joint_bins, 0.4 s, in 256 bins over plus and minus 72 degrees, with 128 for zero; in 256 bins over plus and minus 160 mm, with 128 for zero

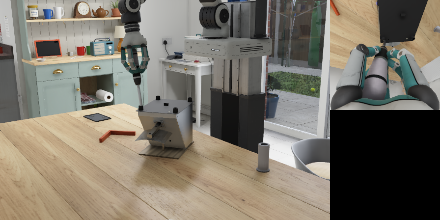R joints -10 27 106 15 46 -72, 574 136 345, 1 19 -98, 31 93 18, 19, tips 0 -31 149, 17 -3 146, 4 9 141, -7 10 143, -18 4 144. Torso joints 835. Base. Camera 1339 1481 571, -54 -81 -24, -83 56 -2

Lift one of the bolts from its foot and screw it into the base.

128 128 128 128 128 128 6 128 128 128 128 129 127 129 126 128 128 129 129 128 128 128 128 128 128 128
